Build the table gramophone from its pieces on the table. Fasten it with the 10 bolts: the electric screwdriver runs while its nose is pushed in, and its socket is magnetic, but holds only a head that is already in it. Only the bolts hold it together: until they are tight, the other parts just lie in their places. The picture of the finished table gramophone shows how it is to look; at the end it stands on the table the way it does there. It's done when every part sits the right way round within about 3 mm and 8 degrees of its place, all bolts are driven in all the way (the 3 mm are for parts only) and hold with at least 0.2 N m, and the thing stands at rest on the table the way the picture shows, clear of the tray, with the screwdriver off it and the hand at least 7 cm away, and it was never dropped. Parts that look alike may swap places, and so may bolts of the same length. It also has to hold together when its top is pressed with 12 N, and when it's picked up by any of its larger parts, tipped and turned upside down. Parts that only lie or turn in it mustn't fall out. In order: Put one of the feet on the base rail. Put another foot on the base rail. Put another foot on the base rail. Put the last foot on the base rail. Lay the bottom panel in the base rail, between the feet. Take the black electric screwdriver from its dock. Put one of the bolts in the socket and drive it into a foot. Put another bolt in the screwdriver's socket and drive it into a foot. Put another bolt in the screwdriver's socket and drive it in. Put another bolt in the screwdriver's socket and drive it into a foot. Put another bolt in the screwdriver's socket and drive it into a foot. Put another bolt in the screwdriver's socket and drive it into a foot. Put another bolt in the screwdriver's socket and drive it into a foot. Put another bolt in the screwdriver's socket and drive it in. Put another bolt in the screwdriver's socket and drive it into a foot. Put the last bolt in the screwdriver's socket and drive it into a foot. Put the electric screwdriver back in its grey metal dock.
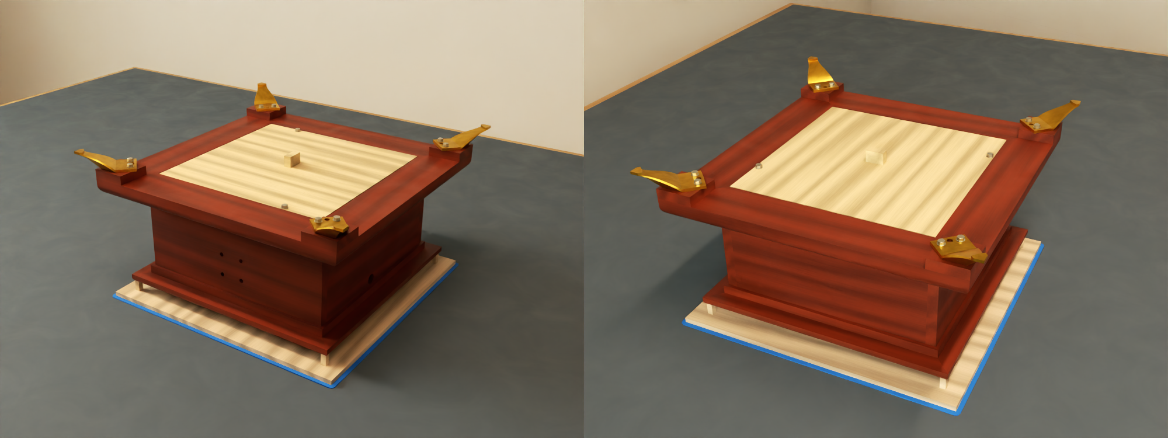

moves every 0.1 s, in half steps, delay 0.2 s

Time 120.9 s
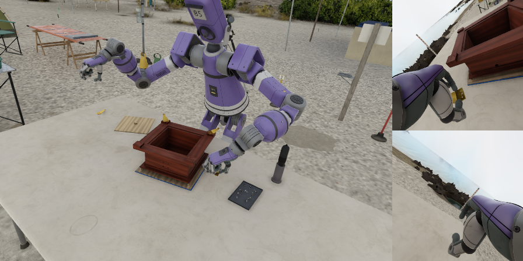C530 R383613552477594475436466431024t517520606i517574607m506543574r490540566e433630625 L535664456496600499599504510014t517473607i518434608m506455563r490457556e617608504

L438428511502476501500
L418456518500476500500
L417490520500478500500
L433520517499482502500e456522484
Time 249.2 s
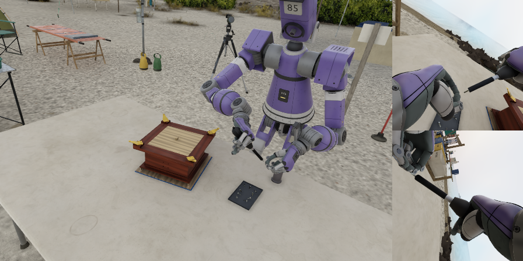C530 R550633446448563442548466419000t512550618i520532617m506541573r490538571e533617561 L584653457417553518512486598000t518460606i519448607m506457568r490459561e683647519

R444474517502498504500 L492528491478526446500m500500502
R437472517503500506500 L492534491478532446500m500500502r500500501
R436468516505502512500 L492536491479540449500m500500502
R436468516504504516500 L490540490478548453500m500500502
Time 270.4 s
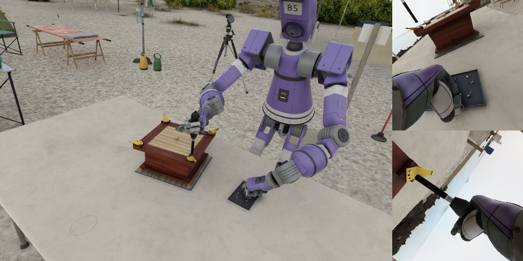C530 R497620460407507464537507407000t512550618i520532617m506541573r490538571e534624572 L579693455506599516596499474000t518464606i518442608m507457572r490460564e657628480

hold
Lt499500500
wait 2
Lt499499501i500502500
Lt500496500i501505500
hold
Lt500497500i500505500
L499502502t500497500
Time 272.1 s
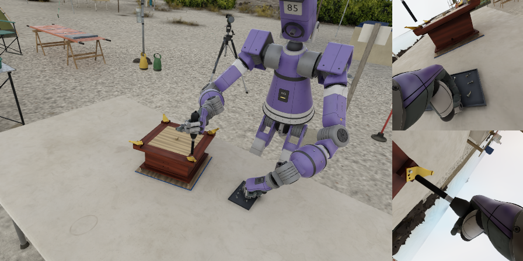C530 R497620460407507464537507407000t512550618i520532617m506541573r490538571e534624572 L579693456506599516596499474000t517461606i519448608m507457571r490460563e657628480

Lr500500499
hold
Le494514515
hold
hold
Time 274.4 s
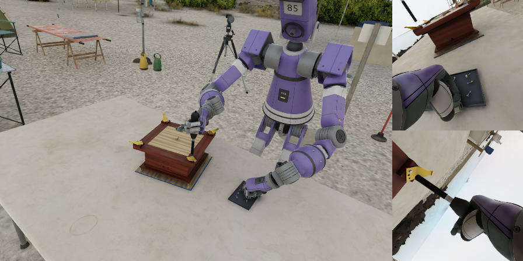C530 R497620460407507464537507407000t512550618i520532617m506541573r490538571e534624572 L579693456506599516596499474000t517461606i519448608m507456568r490459561e656630482

R502480501 L502474501502496501500
R506466501500498496500 L505460499507484508500
R514454499500498488500 L514454496513468517500
R532456493499496481500 L519454495520454521500
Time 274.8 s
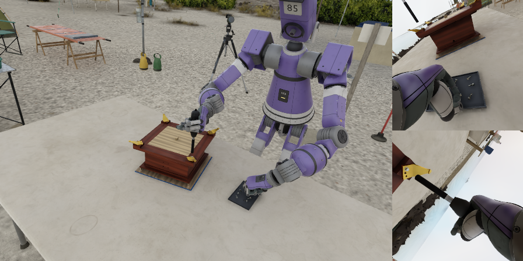C530 R497618460407507464537507407000t512550618i520532617m506541573r490538571e533624572 L579691456505599516597499475000t517461606i519448608m507456568r490459561e657630481

R556466486499492477500 L524458495524444523500
R570482482500490472500 L524462498528442523500
R575490481499492469500 L524462498533444523500
R575500481499492469500 L523462497538446522500
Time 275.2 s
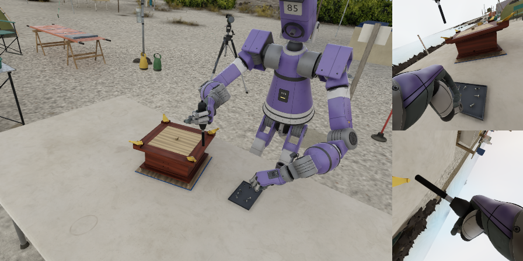C530 R504610458410517460541502409000t512550618i520532617m506541573r490538571e531620569 L582681455484595527599514507000t517461606i519448608m507456568r490459561e671634486

R573510482498492471500 L523464497542448519500
R570522482496490470500e521512484 L523464497546450517500
R565530482497490468500 L523462497548454516500t501498500
R562538485499490469500 L521462496549458514500
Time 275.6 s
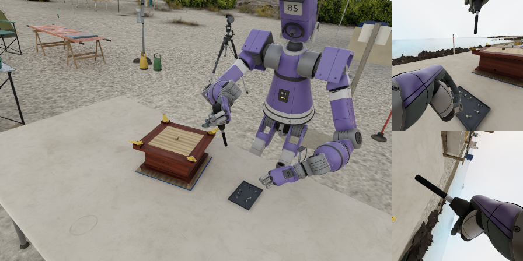C530 R523612453420537453546490412000t512550618i520532617m506541573r490538571e535622564 L587671455453578541581520555000t517461606i519448608m507456568r490459561e684638495

R559548485498492471500 L520466498553460512500
R556550486498492471500 L514466499553466512500
R556550486498490471500 L509464500551470511500t500498499
R549544487498492476500 L494466503542478508500
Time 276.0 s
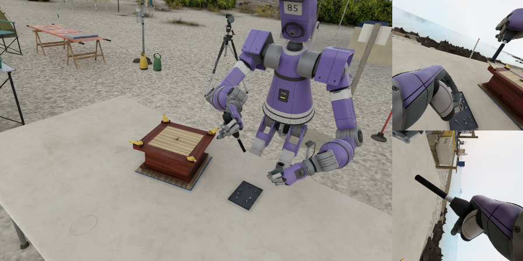C530 R537622449433553448548477415000t512550618i520532617m506541573r490538571e541626562 L591662454432555549558500582000t518461606i519448608m507456568r490459561e690639502

R544542488499492478500 L476468505527486506500
R533532491499494481500 L469472505512494502500
R522520494498496487500 L471478506504498500500
R514512496500498493500 L476486505
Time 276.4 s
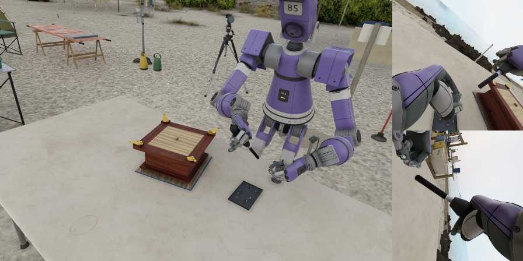C530 R547631447445562443549468419000t512550618i520532617m506541573r490538571e547631562 L589654455422538550547481586000t518461606i519448608m507456568r490459561e690640505

hold
hold
hold
hold
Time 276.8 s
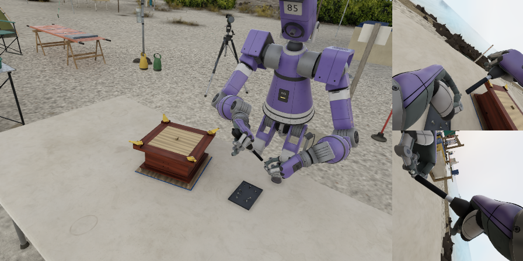C530 R550634446450564442548465420000t512550618i520532617m506541573r490538571e549633562 L584651456422537550546479586000t518461606i519448608m507456568r490459561e687641504

hold
L500498500
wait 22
Li500502499
hold
hold
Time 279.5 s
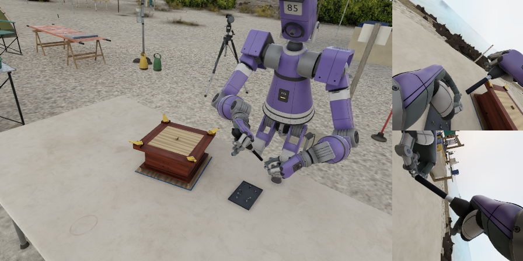C530 R550634446450564442548465420000t512550618i520532617m506541573r490538571e549633562 L584651456422537550546480586000t518461606i519448608m507456568r490459561e687641504

hold
hold
L499500502496496500500
L498500503491492500500t499498499
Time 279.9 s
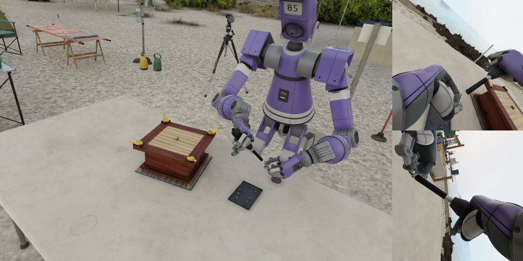C530 R550634446450564442548465420000t512550618i520532617m506541573r490538571e549633562 L584651456422537550546480586000t518461606i519448608m507456568r490459561e687641504

L497500505487486499500
L497498505482482499500
L497498505484484500500t500498499
L498498503488490500500
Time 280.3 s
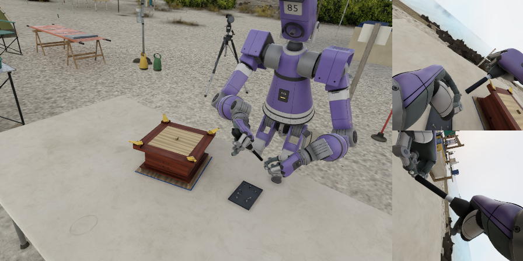C530 R550634446450564442548465420000t512550618i520532617m506541573r490538571e549633562 L583651456419541541539486591000t517461606i519448608m507456568r490459561e687642507

hold
L499498502
L500498500500498500500
L500500500
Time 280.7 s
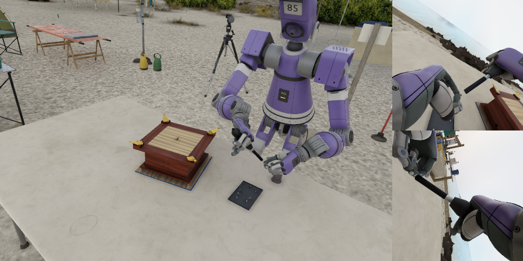C530 R550634446450564442548465420000t512550618i520532617m506541573r490538571e549633562 L583651456416544533533493594000t517461606i519448608m507456568r490459561e687644512

hold
hold
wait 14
Lt501498499
hold
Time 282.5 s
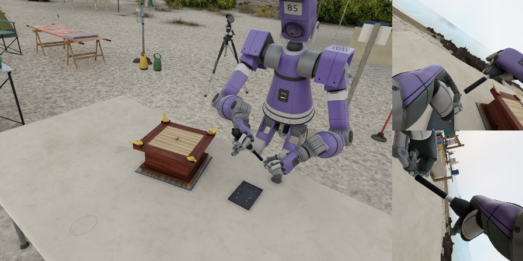C530 R550634446450564442548465420000t512550618i520532617m506541573r490538571e549633562 L583651456416544532533493594000t517461606i519448608m507456568r490459561e686644513

hold
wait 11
L499498502
L496496502497500501500
L495494501
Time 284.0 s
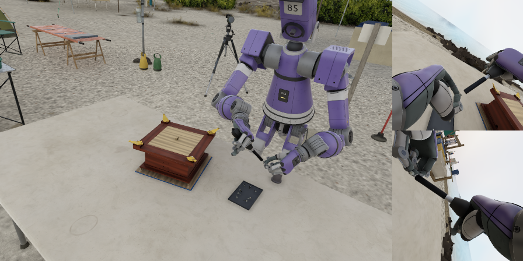C530 R550634446450564442548465420000t512550618i520532617m506541573r490538571e549633562 L583651456416544532533493594000t518461606i519448608m507456568r490459561e686644513

L495492501498498499500
L496494500
L496496500
L496496500
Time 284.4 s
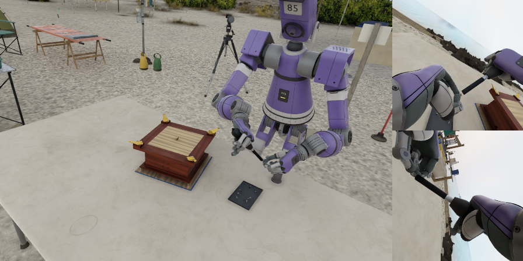C530 R550634446450564442548465420000t512550618i520532617m506541573r490538571e549633562 L582650457416544532532494594000t518461606i519448608m507456568r490459561e685645513

hold
L497498501499500502500
hold
L497500501
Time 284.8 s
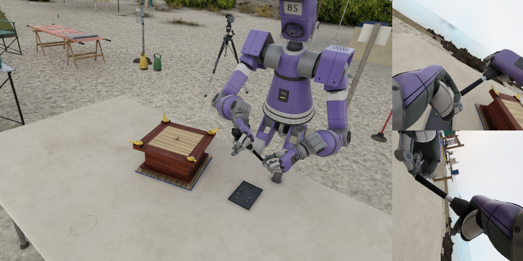C530 R550634446450564442548465420000t512550618i520532617m506541573r490538571e549633562 L581649457416544531532494595000t518461606i519448608m507456568r490459561e684645513

L498500499
L499500497
L498500499
hold
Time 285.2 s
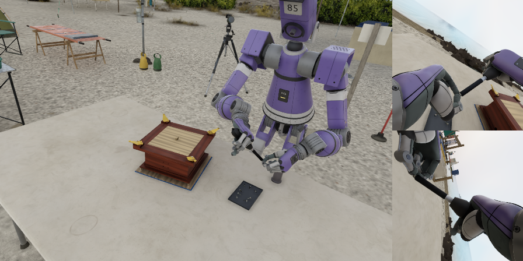C530 R550634446450564442548465420000t512550618i520532617m506541573r490538571e549632562 L581649457416544531532495595000t517461606i519448608m507456568r490459561e684645513

R502498501 L500500500
L501498498501498498500
L500498500505494496500
L498500503508490493500
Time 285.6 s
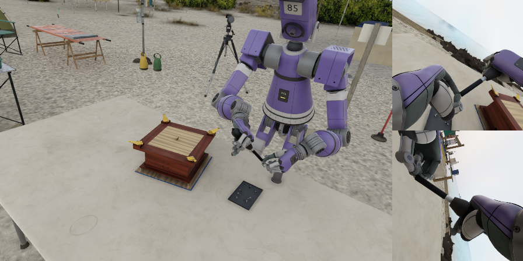C530 R550634446450564442548465420000t512550618i520532617m506541573r490538571e549633562 L580649456416544531532495595000t518461606i519448608m507456568r490459561e684645513

L500500504512488491500
L501498503513488489500
L499498502510490490500
L499498502508492493500
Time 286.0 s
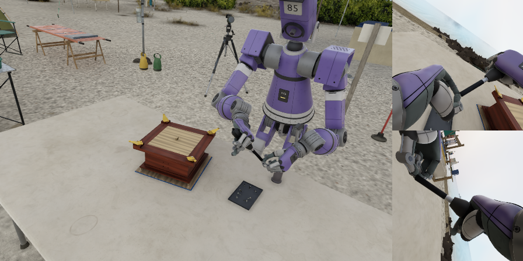C530 R550634446450564442548465420000t512550618i520532617m506541573r490538571e549633562 L581649457416546528525487596000t518461606i519448608m507456568r490459561e681646515

L500498500505494496500
L500500500
L504504500501500498500
L511510501
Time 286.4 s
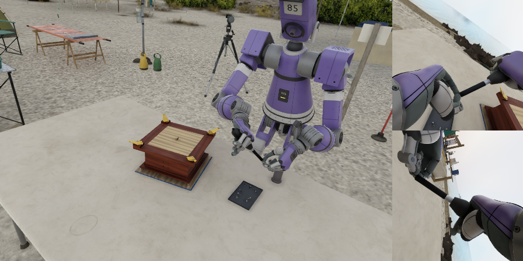C530 R550634446450564442548465420000t512550618i520532617m506541573r490538571e549632562 L581649457417549526519480596000t518461606i519448608m507456568r490459561e677647516

L514514499
L514514499
L512510500
L509508500i501502499
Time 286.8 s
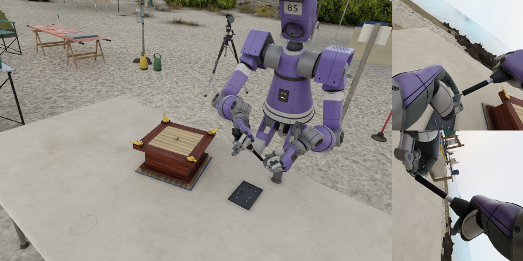C530 R550634446450564442548465420000t512550618i520532617m506541573r490538571e549633562 L582651457417549526518479596000t518461606i519448608m507456568r490459561e679647517

L504506500
Li500502499
hold
hold
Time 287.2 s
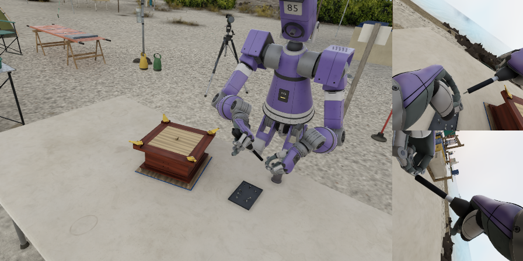C530 R550634446450564442548465420000t512550618i520532617m506541573r490538571e549633562 L584652457417549526518479596000t518460606i520449607m507456568r490459561e681647518

Lt500498499
hold
hold
hold
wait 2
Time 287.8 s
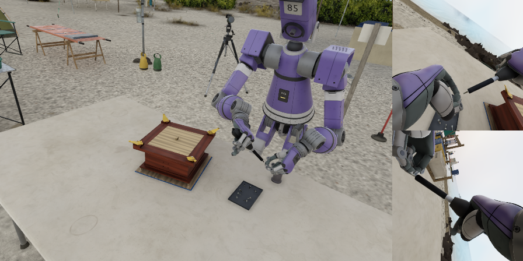C530 R550634446450564442548465420000t512550618i520532617m506541573r490538571e549633562 L584653457417549526518479596000t518460606i519449607m507456568r490459561e681647518

hold
hold
hold
hold
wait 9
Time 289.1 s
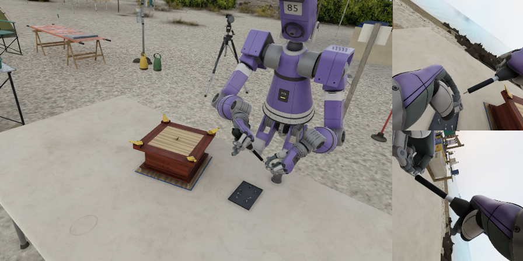C530 R550634446450564442548465420000t512550618i520532617m506541573r490538571e549633562 L584653457417549526518479596000t518460606i519449607m507456568r490459561e681647518

hold
hold
hold
hold
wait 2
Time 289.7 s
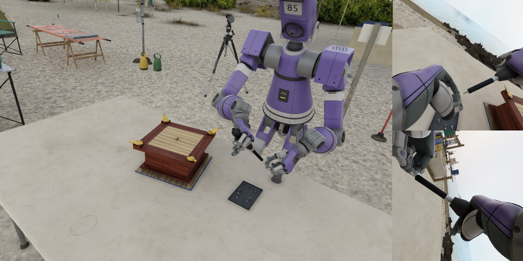C530 R550634446450564442548465420000t512550618i520532617m506541573r490538571e549633562 L584653457417549526518479596000t518460606i519449607m507456568r490459561e681647518

hold
R489488503 L498504499495502493500t500499499i500500499m500500501
R474474506502500501500 L496510500489506482500t500503500i500496500m500501503r500501503
R455456511502498504500 L488520500484512468500t500506501i499492501m500501505r500501505
R440444516502498504500 L481530501476516454500t500506501i499492501m500500505
R426434517503500506500 L478536499469524450500m500500502
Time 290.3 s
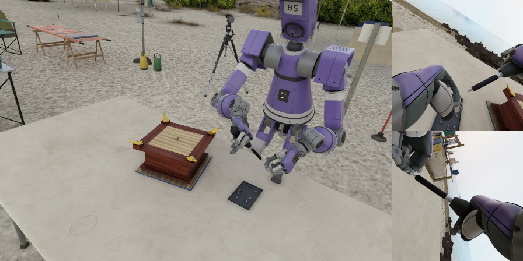C530 R549633446450564442548465420000t512550618i520532617m506541573r490538571e547631562 L584653456419553526518481596000t518460606i519449607m507456569r490459561e680647516

R421434517505502512500 L475542500468532452500m500500501
R418436518504506521500 L475548500467540456500
R417444517506508526500 L478552501470546464500
R411460518506510533500 L479552500471554474500
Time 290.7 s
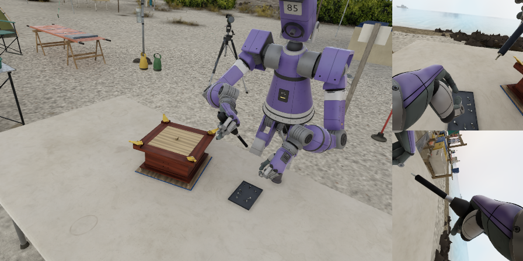C530 R532618450445561443551470419000t512550618i520532617m506541573r490538571e535622564 L580663456450584522531494595003t518466607i518440608m507457574r490460566e675644505

R406484520505514540500 L477548501476560482500
R404502519504516546500 L478546501480564491500
R405512517502518552500 L481544501484566500500
R426532513502518552500 L484540500488562505500
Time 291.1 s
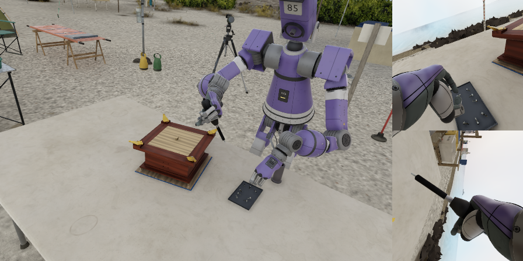C530 R515610453430550449550484415000t512550618i520532617m506541573r490538571e528614567 L577674456475595517561502579003t518466607i518440608m507457574r490460566e672640495

R453550510502518549500 L487536499489560507500
R479552504502512533500 L490528497492546509500
R495542501502506517500 L493518496496532507500
R502522501 L496508500498516503500
